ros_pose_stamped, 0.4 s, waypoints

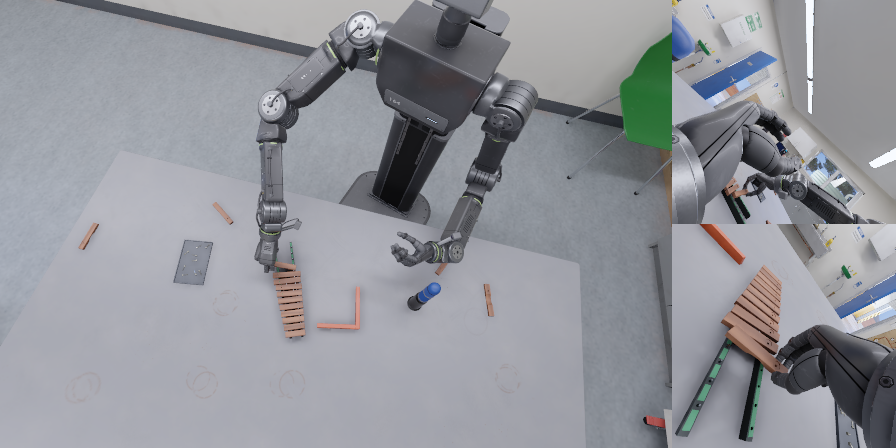R 635 -164 43, 6 -8 -100, 91 42 2, 9, tips 14 30 103, 20 52 105, 5 52 104, -9 36 47, -18 35 43. L 434 147 246, 5 -92 38, -96 -15 -23, 32, tips 13 -17 105, 20 -61 105, 5 -61 106, -9 -34 55, -18 -33 50. Base. Camera 837 147 1137, -36 -18 -92, -54 84 5
right_pose: {position: {x: 0.6346, y: -0.1635, z: 0.0431}, orientation: {x: 0.538, y: 0.841, z: -0.016, w: 0.045}}
right_gripper: {position: 0.0089}
right_thumb: {thumb_x: 0.0138, thumb_y: 0.0305, thumb_z: 0.1033}
right_index: {index_x: 0.0200, index_y: 0.0519, index_z: 0.1047}
right_middle: {middle_x: 0.0052, middle_y: 0.0520, middle_z: 0.1045}
right_ring: {ring_x: -0.0086, ring_y: 0.0363, ring_z: 0.0469}
right_little: {little_x: -0.0179, little_y: 0.0349, little_z: 0.0425}
left_pose: {position: {x: 0.4341, y: 0.1466, z: 0.2459}, orientation: {x: 0.354, y: -0.431, z: 0.671, w: 0.489}}
left_gripper: {position: 0.0322}
left_thumb: {thumb_x: 0.0129, thumb_y: -0.0166, thumb_z: 0.1047}
left_index: {index_x: 0.0198, index_y: -0.0614, index_z: 0.1055}
left_middle: {middle_x: 0.0052, middle_y: -0.0614, middle_z: 0.1056}
left_ring: {ring_x: -0.0087, ring_y: -0.0341, ring_z: 0.0553}
left_little: {little_x: -0.0179, little_y: -0.0328, little_z: 0.0498}
base: {forward: 0.0000, left: 0.0000, turn_left: 0.000}

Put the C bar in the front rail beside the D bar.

right_pose: {position: {x: 0.6313, y: -0.1566, z: 0.0326}, orientation: {x: 0.538, y: 0.841, z: -0.016, w: 0.044}}
right_gripper: {position: 0.0000}
right_thumb: {thumb_x: 0.0152, thumb_y: 0.0414, thumb_z: 0.0994}
right_index: {index_x: 0.0189, index_y: 0.0470, index_z: 0.1033}
right_middle: {middle_x: 0.0049, middle_y: 0.0471, middle_z: 0.1025}
right_ring: {ring_x: -0.0090, ring_y: 0.0357, ring_z: 0.0465}
right_little: {little_x: -0.0176, little_y: 0.0341, little_z: 0.0432}
left_pose: {position: {x: 0.4342, y: 0.1466, z: 0.2458}, orientation: {x: 0.354, y: -0.431, z: 0.671, w: 0.489}}
left_gripper: {position: 0.0324}
left_thumb: {thumb_x: 0.0130, thumb_y: -0.0164, thumb_z: 0.1048}
left_index: {index_x: 0.0198, index_y: -0.0619, index_z: 0.1054}
left_middle: {middle_x: 0.0052, middle_y: -0.0615, middle_z: 0.1055}
left_ring: {ring_x: -0.0087, ring_y: -0.0341, ring_z: 0.0548}
left_little: {little_x: -0.0179, little_y: -0.0329, little_z: 0.0497}
